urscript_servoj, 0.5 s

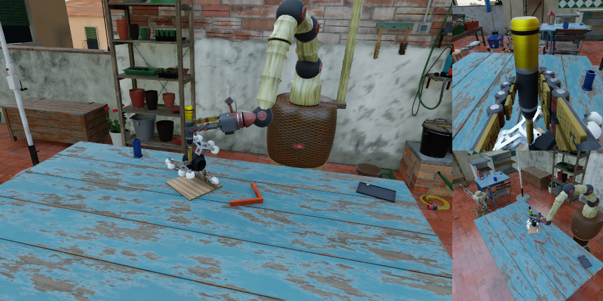R joints 16 36 29 91 -109 68 -24, 625 -418 275, 19 -96 -20, -98 -19 1, 30. Torso joints 283. Base. Camera 1643 -17 664, -89 -23 -41, -25 97 2
servoj([0.2747, 0.6228, 0.5032, 1.5917, -1.9085, 1.1894, -0.4155])
rq_move(197)
set_torso([0.283])
set_base([0.000, 0.000, 0.0000])

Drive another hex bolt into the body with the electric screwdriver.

servoj([0.2749, 0.6247, 0.5090, 1.5926, -1.9156, 1.1933, -0.3995])
rq_move(255)
set_base([0.000, 0.000, 0.0001])
